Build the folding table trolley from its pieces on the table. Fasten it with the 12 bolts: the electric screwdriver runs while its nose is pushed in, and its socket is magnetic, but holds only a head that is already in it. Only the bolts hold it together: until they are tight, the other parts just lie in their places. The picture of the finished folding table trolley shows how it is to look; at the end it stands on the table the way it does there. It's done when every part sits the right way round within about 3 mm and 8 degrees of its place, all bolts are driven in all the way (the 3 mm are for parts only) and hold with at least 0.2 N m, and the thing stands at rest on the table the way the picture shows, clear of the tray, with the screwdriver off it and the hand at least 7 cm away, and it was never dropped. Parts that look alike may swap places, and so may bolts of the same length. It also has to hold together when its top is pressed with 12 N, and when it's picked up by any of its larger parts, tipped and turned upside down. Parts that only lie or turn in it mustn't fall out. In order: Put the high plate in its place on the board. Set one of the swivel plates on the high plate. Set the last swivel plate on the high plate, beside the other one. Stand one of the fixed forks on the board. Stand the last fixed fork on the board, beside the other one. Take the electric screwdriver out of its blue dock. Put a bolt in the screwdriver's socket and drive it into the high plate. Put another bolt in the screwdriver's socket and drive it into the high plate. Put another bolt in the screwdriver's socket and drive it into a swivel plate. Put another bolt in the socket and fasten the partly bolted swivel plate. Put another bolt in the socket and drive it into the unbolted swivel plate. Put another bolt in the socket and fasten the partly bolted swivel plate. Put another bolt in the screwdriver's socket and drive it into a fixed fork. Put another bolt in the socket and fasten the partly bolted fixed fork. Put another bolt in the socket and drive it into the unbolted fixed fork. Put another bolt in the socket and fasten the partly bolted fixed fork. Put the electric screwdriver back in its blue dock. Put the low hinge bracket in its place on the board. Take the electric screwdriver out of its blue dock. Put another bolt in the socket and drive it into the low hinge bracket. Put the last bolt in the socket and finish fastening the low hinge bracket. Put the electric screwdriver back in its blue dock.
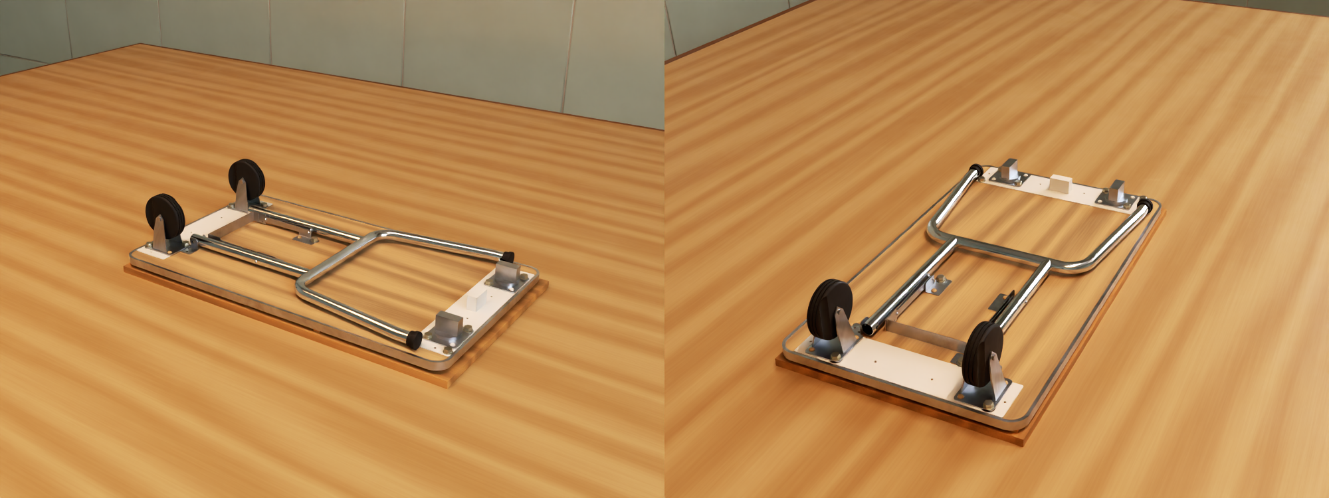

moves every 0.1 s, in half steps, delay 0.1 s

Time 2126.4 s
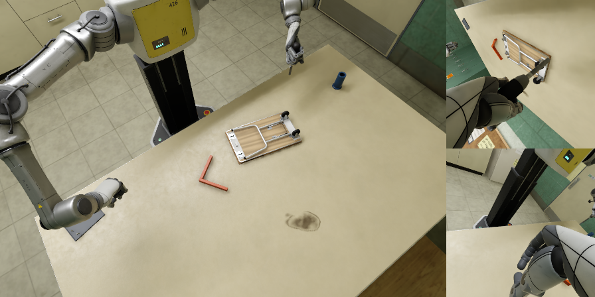C561 R388734331499600497525503597000t518539622i519562624m507547579r489544571e343641365 L579717479572526436568460561000t525419621i525414605m505439592r487448586e554616566

R440520483497432505500
R440522483497432505500
R443518482497432505500
R444516483498430506500
R446516484498430506500e512490496
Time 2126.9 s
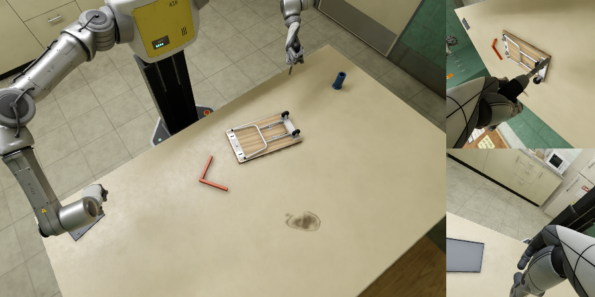C561 R372740326499600494462505592000t518539622i519562624m507547580r489544571e348642363 L579717479572526436568460561000t525419621i525414605m505439592r487448586e554616566

R448518485497432505500
R449520487498432503500
R448520485498432503500e480500509
R448518485497432505500
R448520488497432505500
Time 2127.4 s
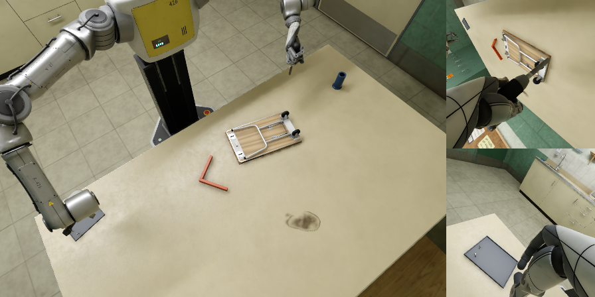C561 R358746321500600493414504551000t518539622i519562624m507547580r489544571e346640364 L579718479572526436568460561000t525419621i525414605m505439592r487448586e555616566

R451522488496432502500
R454524487496432502500
R456524486498432503500e461504520
R458524487498432503500
R460524489496432502500
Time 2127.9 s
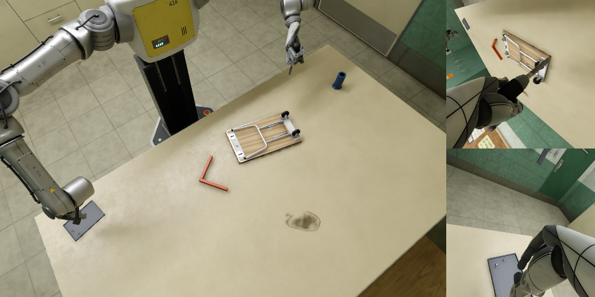C561 R346753317503600493401502490000t518539622i519562624m507547580r489544571e337639368 L579717479572526436568460561000t525419621i525414605m505439592r487448586e554616566

R463526491496434502500
R468526491496440502500
R474526493497446501500
R479528496497454501500e477516514
R485534498497464501500
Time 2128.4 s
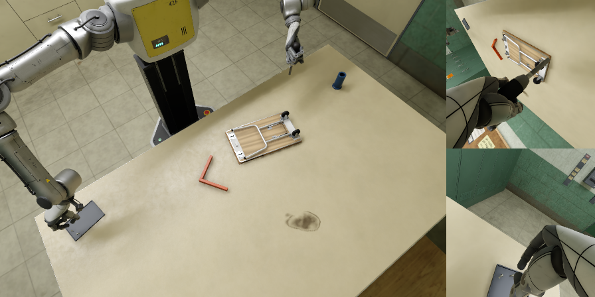C561 R337760314505600493421500438000t518539622i519562624m507547580r489544571e329639373 L579717479572526436568460561000t525419621i525414605m505439592r487448586e555616566

R491534499498476499500
R496532500498488499500
R498524499
hold
R501500503
